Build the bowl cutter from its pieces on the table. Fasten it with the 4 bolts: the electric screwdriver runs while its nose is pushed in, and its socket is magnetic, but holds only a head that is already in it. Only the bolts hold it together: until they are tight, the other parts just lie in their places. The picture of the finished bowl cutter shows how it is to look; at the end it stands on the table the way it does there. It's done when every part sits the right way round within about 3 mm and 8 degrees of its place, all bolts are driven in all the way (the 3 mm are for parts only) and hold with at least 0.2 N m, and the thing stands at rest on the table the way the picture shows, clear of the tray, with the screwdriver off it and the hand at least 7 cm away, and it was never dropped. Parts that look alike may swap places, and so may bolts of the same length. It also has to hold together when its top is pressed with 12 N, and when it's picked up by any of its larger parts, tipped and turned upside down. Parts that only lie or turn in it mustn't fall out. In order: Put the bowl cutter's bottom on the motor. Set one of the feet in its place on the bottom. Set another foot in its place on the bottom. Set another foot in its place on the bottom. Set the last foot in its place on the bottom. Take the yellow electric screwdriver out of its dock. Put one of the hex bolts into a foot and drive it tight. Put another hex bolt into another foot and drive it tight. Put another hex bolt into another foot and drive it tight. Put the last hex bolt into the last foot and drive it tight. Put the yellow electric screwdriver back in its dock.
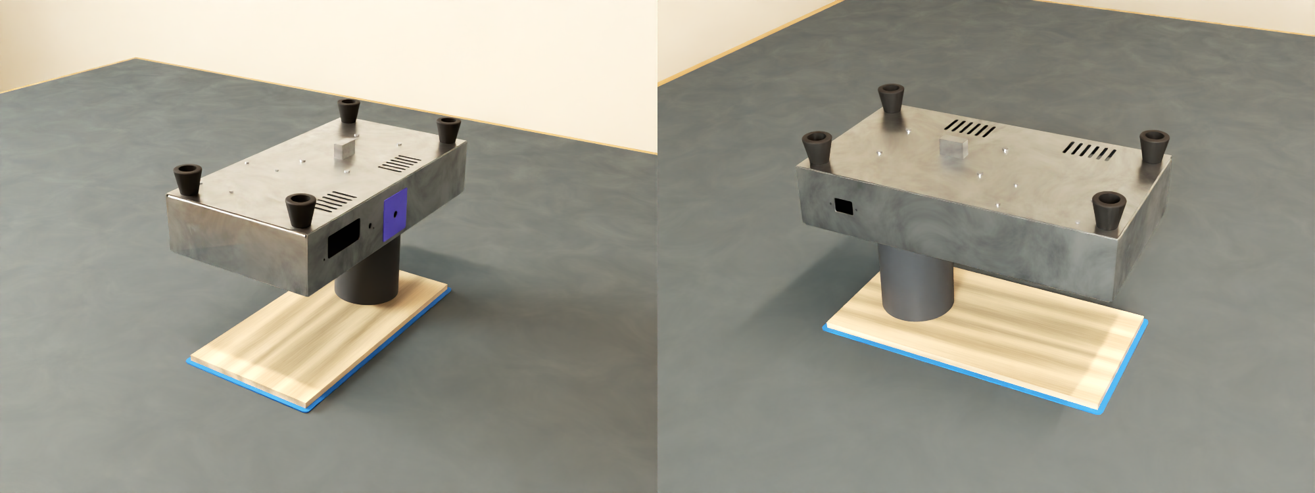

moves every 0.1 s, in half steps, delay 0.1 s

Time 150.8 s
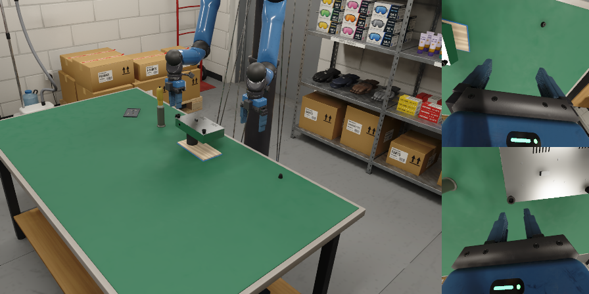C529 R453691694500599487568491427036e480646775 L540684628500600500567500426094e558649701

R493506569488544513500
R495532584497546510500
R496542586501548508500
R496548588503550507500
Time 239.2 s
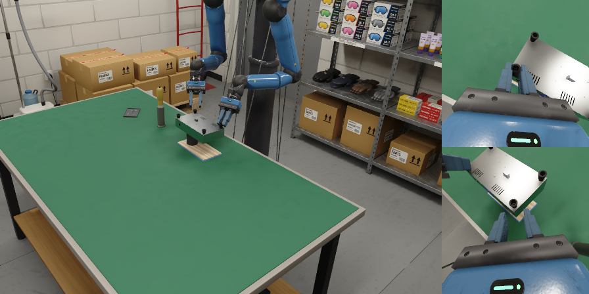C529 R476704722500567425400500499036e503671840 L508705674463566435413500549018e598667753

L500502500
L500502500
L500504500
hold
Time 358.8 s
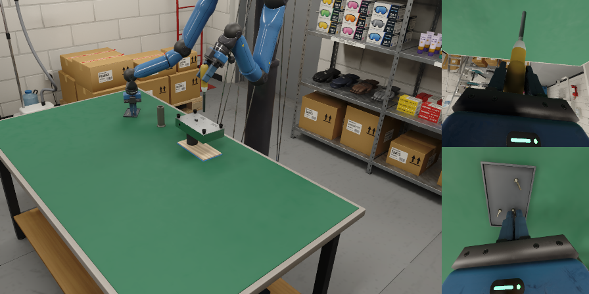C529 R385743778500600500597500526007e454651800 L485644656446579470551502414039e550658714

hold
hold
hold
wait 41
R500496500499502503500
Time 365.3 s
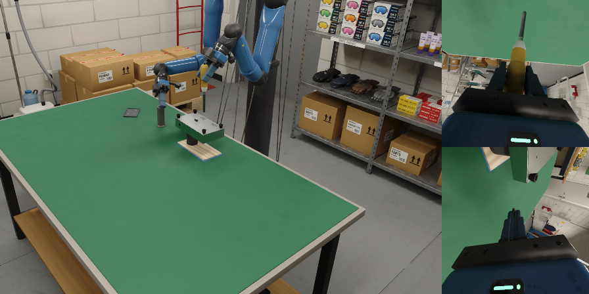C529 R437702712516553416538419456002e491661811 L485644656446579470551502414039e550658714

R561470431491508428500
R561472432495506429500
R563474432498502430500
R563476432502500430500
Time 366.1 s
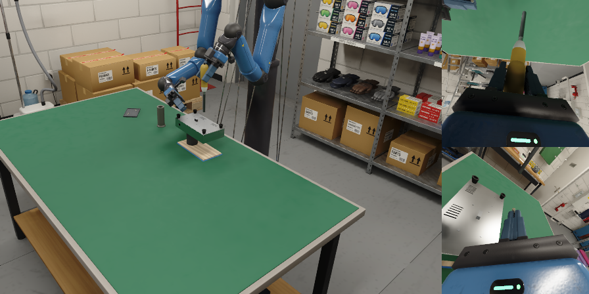C529 R466691682548518414444431454002e481659796 L485644656446579470551502414039e550658714

R568498428525492438500
R566500428529492443500
R559502438526492453500
R546502449523494465500
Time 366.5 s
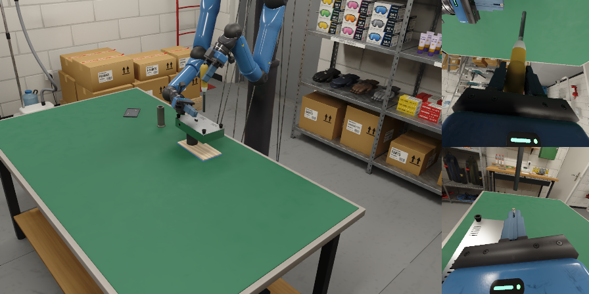C529 R479691669558509419425467442002e477654780 L485644656446579470551502414039e550658714

R534502461518496475500
R524500473515496483500
R513500488
hold
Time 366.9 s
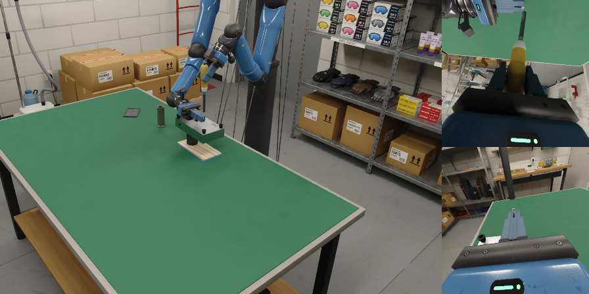C529 R489691658564506424423499436002e476647767 L485644656446579470551502414039e550658714

hold
R498498501
hold
hold
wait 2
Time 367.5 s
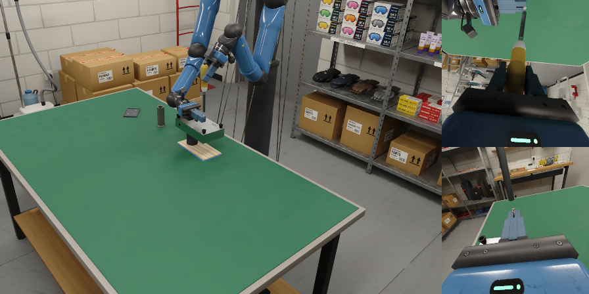C529 R489691657564507424424499435002e476647767 L485644656446579470551502414039e550658714

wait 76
L501500502
L501504502
L501506502
L501506502
L500504500
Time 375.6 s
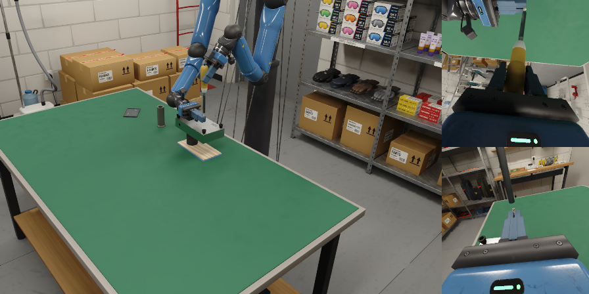C529 R489691657564507424424499435002e476647767 L485646656446579470551502414039e551659715

L500504500
L501504502
L501502502
L503502501
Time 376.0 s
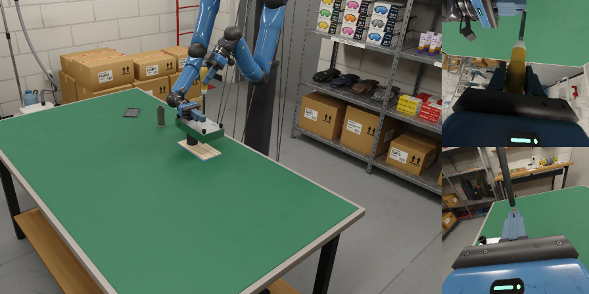C529 R489691657564507424424499435002e476647767 L485647656446579470551502414039e552659716

L503504501
L500504500
L500504500
L501504502
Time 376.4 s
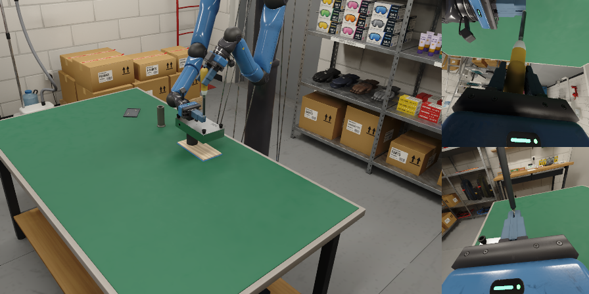C529 R489691657564507424424499435002e476647767 L485648656446579470551502414039e552659717

L501506502
L501506502
R501498502500500500500 L501498502
hold
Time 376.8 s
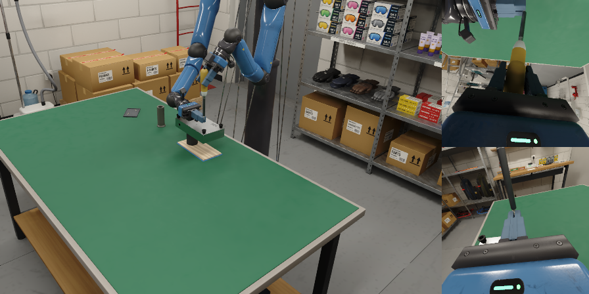C529 R489692657564508424424500435002e476647767 L485649656446579470551502414039e553659718

R500498500
hold
hold
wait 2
L500508500
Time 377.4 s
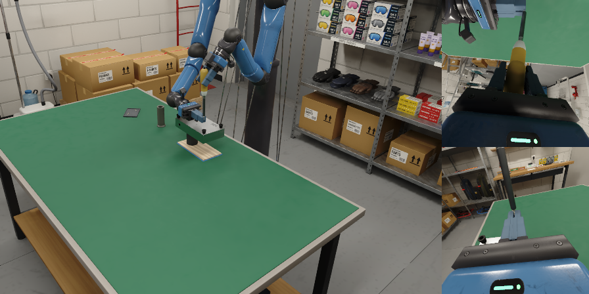C529 R489692657564507424424500435002e476647767 L485649656446579470551501414039e553659717

L500520500
L500520500
hold
hold
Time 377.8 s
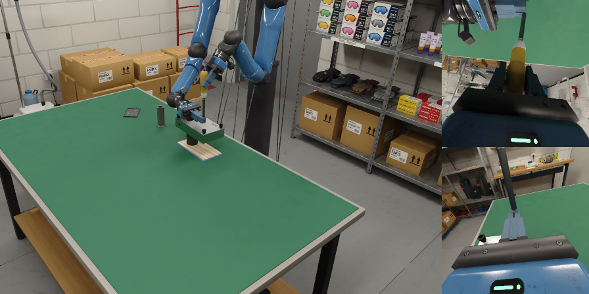C529 R489693657564509424424500436001e476647767 L485651656446579470551502414039e554660719

L502504499
L500498500
L501492502
R501496502 L501492502
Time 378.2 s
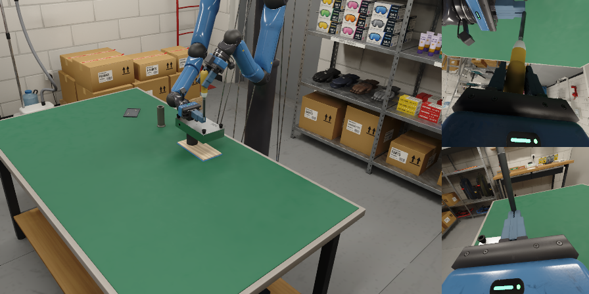C529 R489692657564508424424499436001e476647767 L485650656446579469551501414039e554660719

hold
hold
hold
hold
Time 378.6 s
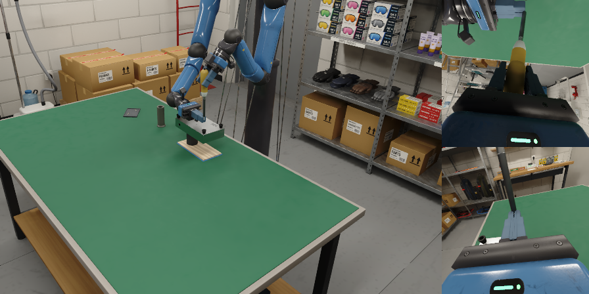C529 R489691657564507424424499435001e476647767 L485650656446579470551501414039e553659718

hold
hold
hold
hold
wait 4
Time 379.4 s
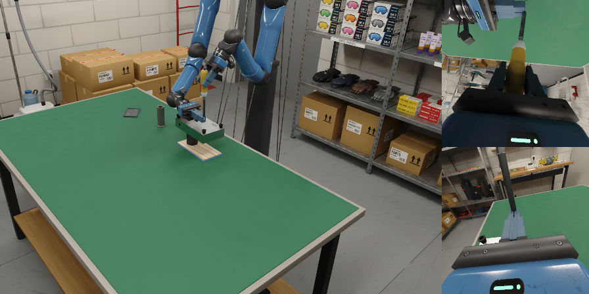C529 R489691657564507424424499435000e476647767 L485650656446579470551501414039e553659718

hold
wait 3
R500500500500500500536
hold
hold
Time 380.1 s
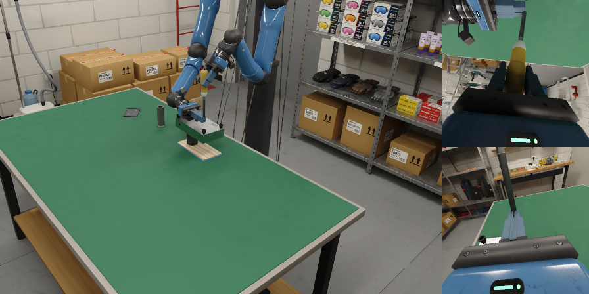C529 R489692657564507424424500435000e476647767 L485650656446579470551501414039e553659718

hold
hold
hold
hold
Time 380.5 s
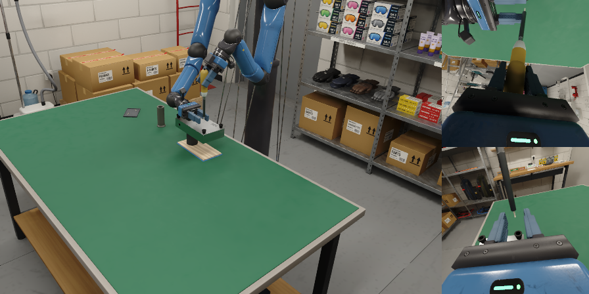C529 R489692657564507424424500435036e476646767 L485650656446579470551502414039e553659718

hold
R500500504501500502500 L501500502
R496506510510500509500 L501506502
R490512519519500514500 L501514502
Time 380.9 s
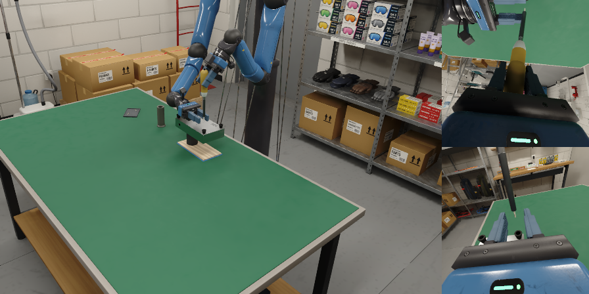C529 R489692657564508424424499435037e476647767 L485650656446579470551502414039e553659718

R488514520522500517500 L501522504
R491518516525500520500 L501528504
R494520513526500522500 L503528503
R495518509525500520500 L503526503
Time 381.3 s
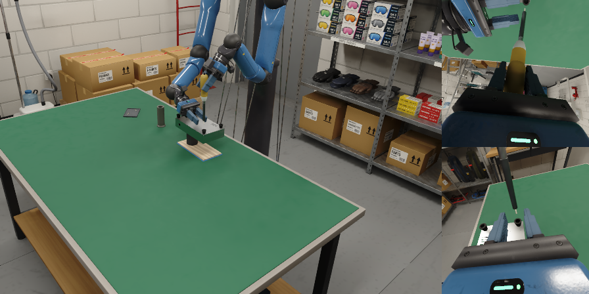C529 R487696662561532428424500435037e478651774 L485656656446579470551501414039e556660721

R496516506519500516500 L503518501
R499510503513500510500 L501510502
L501504502
R498498501501500502500
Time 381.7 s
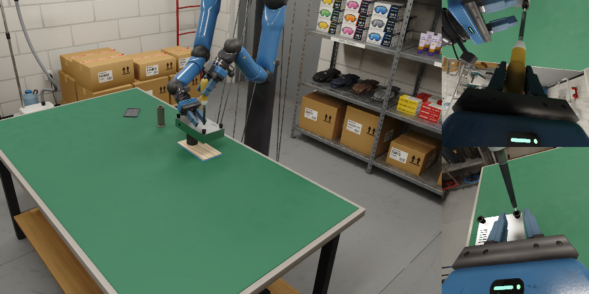C529 R486699662557547433424500435037e479652775 L486660657446579470551502414039e558661724

hold
R500500500
hold
hold
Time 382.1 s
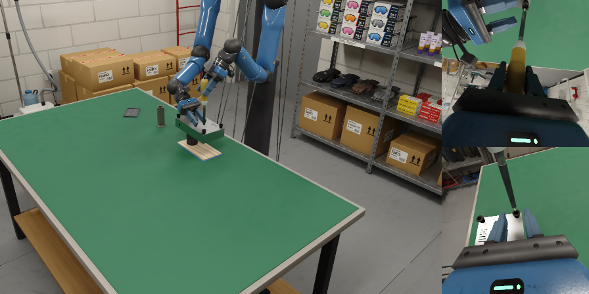C529 R486699662557547433424500435037e479652775 L486660657446579470551502414039e558661724

hold
hold
hold
hold
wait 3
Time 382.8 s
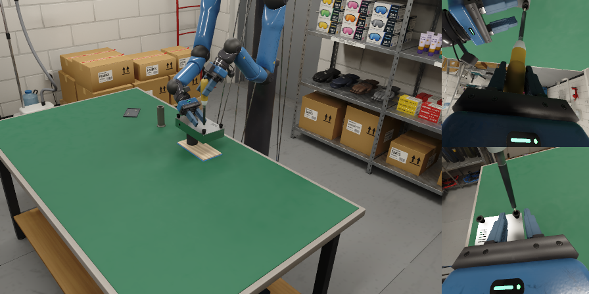C529 R486699662557547433424500435037e479652775 L486660657446579470551502414039e558661724

hold
hold
hold
hold
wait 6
